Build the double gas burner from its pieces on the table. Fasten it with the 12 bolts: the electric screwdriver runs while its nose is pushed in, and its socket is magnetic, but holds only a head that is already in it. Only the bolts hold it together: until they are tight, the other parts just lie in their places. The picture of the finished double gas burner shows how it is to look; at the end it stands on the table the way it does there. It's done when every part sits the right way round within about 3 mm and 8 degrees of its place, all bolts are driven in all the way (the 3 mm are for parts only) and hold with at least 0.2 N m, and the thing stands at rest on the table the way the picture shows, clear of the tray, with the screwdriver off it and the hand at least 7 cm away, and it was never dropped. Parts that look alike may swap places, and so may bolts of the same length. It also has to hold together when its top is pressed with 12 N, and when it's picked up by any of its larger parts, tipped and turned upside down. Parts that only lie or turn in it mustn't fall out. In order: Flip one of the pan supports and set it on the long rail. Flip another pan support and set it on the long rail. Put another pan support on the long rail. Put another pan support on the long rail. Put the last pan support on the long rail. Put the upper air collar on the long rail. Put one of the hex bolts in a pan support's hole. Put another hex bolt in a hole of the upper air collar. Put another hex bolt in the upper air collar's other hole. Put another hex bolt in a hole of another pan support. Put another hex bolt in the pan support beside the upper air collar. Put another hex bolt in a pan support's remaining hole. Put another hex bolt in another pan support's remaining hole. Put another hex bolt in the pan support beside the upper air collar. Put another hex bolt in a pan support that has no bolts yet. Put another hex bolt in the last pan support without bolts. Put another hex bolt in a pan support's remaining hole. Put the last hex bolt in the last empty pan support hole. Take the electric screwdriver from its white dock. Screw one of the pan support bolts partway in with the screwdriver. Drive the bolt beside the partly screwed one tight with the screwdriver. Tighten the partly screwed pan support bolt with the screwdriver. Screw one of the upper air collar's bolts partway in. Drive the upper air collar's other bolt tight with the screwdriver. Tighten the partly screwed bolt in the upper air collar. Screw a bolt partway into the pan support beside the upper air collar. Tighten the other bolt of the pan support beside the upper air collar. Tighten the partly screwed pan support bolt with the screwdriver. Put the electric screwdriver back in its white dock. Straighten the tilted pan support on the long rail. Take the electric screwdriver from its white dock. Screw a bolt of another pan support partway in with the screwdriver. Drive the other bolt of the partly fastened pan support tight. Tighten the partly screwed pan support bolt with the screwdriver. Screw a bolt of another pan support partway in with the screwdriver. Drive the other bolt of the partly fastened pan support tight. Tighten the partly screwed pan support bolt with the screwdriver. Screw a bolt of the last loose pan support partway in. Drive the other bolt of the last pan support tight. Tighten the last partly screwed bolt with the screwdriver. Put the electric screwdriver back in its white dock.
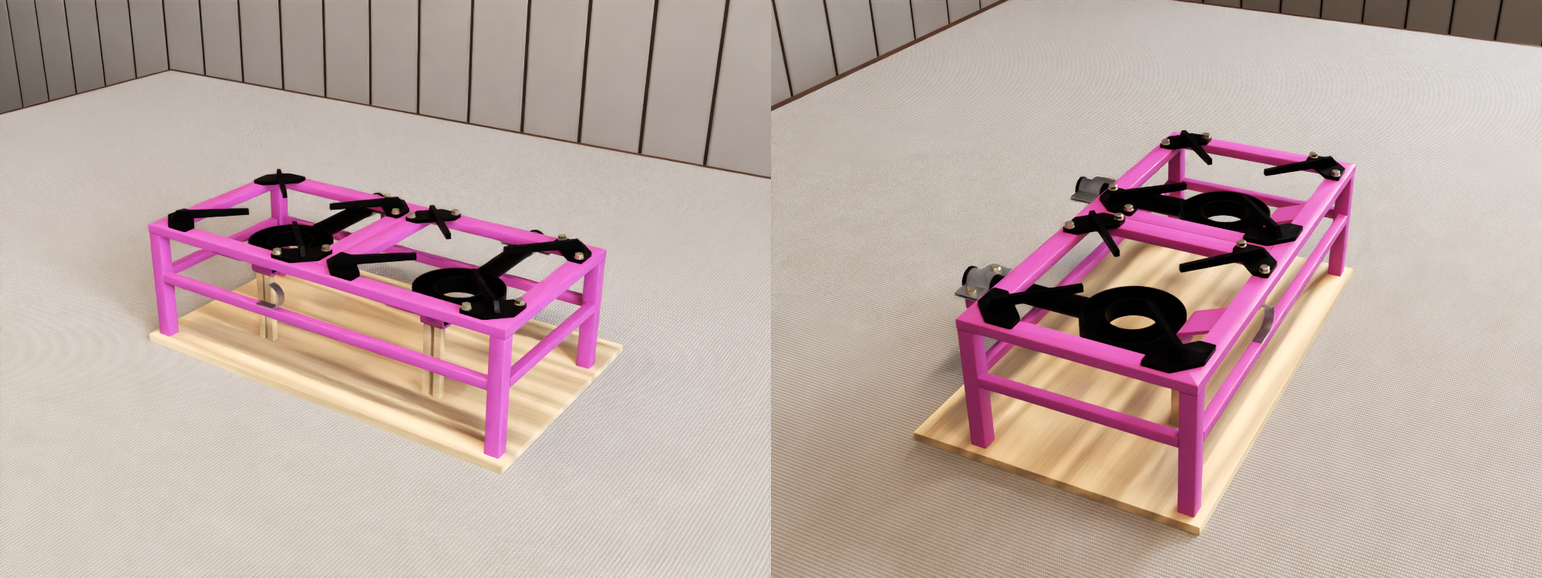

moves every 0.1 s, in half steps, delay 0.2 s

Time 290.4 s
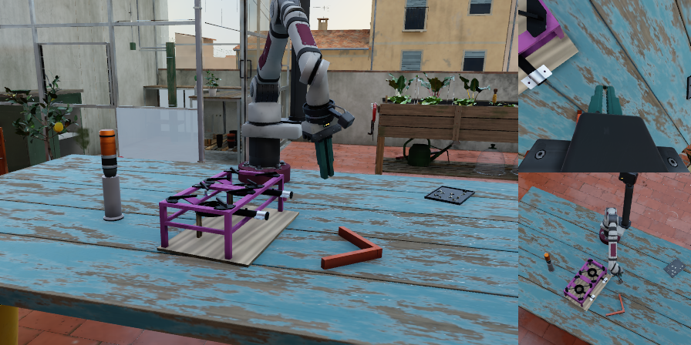C514 R541559501517596524587474542006

R418500459496542528500
R432508465496534522500
R453516474496524516500
R475514486496514509500
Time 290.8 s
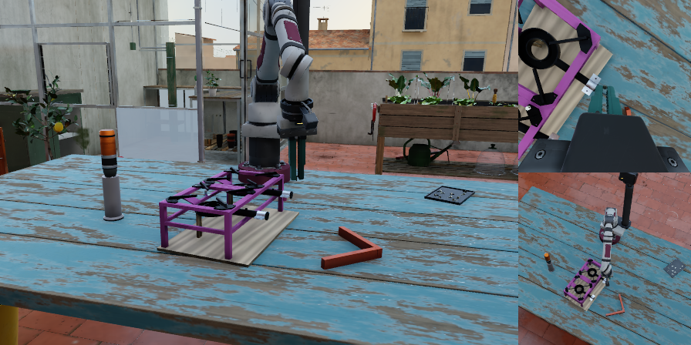C514 R523558492504598519599494512006

R490506495
hold
hold
hold
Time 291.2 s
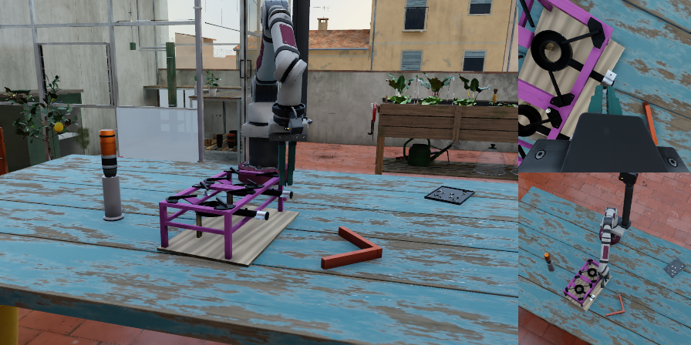C514 R518561489500598518600500504006

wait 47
R499500498
R498502492
R497506488
R497510488
R499514490
R501516496
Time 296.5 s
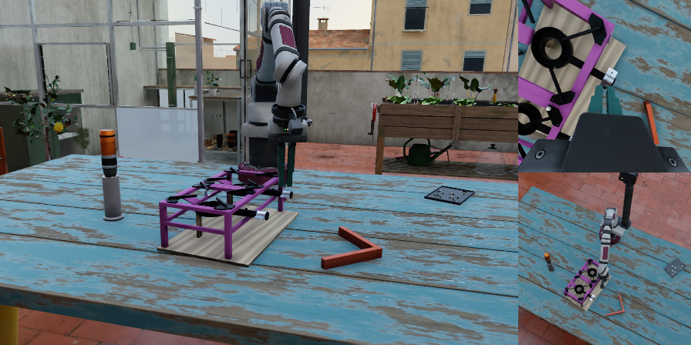C514 R517561488500598518600500504006

R499514498
R499508498
hold
hold
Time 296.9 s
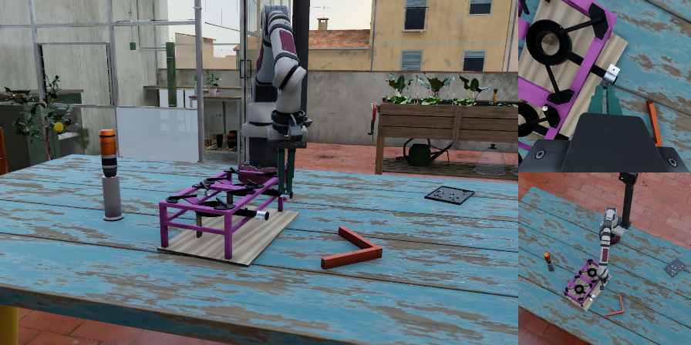C514 R517564487500598518600500504006

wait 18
R501502502
hold
hold
hold
hold
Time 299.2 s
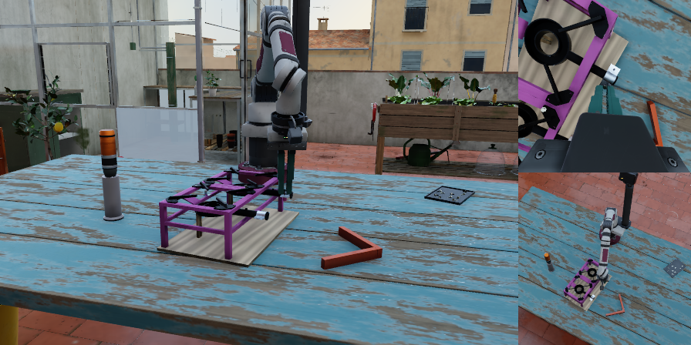C514 R517565487500598518600500504006

hold
R500502500
R500506500
R502508499
hold
R502506501500500500500
hold
